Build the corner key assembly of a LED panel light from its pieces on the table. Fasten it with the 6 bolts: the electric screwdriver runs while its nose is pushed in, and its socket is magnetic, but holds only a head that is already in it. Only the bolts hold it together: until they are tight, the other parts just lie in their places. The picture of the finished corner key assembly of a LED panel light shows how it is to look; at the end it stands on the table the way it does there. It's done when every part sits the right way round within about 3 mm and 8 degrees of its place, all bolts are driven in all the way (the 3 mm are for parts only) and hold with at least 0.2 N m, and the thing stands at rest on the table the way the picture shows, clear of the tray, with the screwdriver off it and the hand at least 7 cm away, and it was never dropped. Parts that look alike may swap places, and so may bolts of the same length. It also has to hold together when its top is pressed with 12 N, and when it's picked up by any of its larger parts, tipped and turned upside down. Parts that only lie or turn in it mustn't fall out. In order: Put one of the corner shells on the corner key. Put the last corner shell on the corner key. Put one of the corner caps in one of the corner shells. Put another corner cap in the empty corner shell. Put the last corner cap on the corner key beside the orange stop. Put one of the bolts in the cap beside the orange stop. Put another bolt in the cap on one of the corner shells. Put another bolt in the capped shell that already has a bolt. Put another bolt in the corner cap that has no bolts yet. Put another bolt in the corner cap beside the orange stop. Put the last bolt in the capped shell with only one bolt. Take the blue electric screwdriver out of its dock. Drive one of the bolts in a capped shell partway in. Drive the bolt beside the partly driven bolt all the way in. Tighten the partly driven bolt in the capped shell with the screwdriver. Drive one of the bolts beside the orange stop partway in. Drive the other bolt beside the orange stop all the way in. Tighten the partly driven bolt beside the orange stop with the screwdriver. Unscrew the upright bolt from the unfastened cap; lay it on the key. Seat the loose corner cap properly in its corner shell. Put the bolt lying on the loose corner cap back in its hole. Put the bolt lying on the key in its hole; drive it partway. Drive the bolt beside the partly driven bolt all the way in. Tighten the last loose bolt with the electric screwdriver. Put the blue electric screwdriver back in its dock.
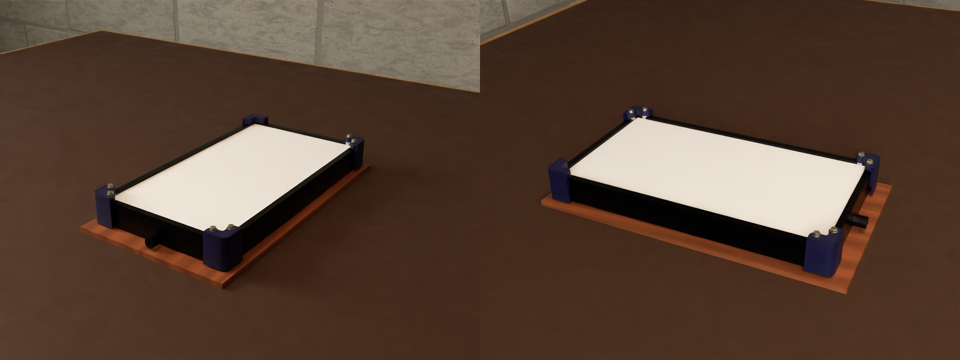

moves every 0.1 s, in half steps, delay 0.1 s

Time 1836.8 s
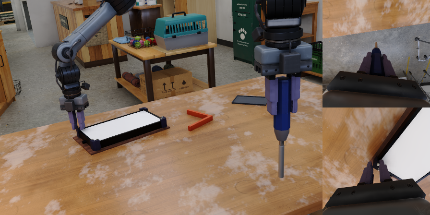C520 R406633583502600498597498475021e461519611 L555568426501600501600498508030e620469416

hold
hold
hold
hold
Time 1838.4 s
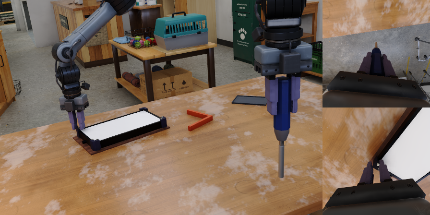C520 R406633583502600498597498475021e461519611 L555568426501600501600498508030e620469416

hold
hold
hold
hold
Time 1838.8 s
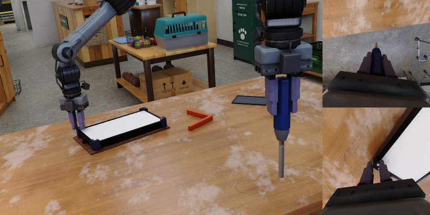C520 R406633583502600498597498475021e461519611 L555568426501600501600498508030e620469416

hold
hold
hold
hold
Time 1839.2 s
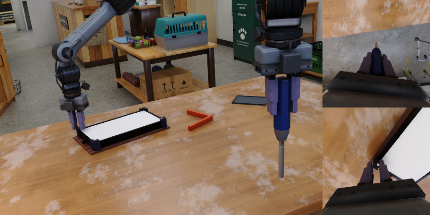C520 R406633583502600498597498475021e461519611 L555568426501600501600498508030e620469416

hold
hold
hold
hold
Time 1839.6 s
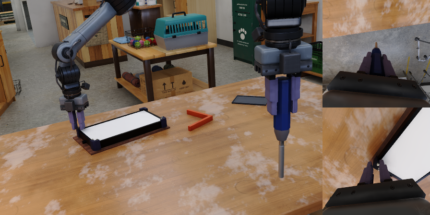C520 R406633583502600498597498475021e461519611 L555568426501600501600498508030e620469416

hold
hold
hold
hold
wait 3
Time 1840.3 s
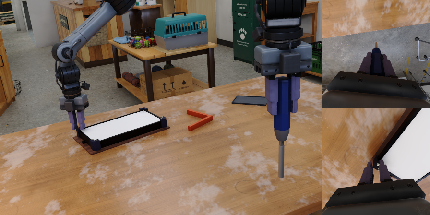C520 R406633583502600498597498475021e461519611 L555568426501600501600498508030e620469416

hold
R500500500499500499507
hold
hold
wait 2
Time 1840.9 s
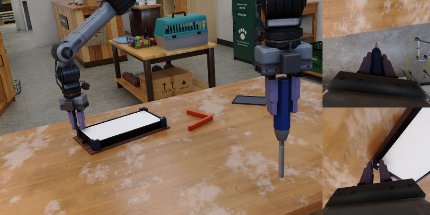C520 R406633583503600497597497475021e461519610 L555568426501600501600498508030e620469416

hold
R500498500
R500490500
R500478500
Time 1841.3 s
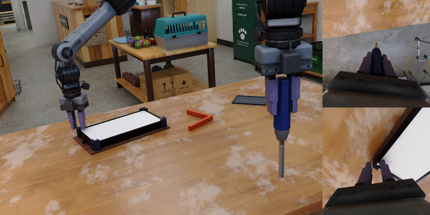C520 R407633583503600497597497475028e461518611 L555568426502600501600498508030e620469416

R499460499
R499444499
R499436499e491460538
R500438500500500500500
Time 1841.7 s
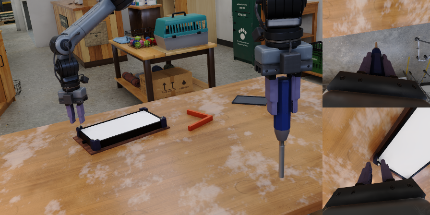C520 R406623582502600497597497475028e459512619 L555568426501600501600498508030e620469417

R503450500
R504466498
R504484498
hold
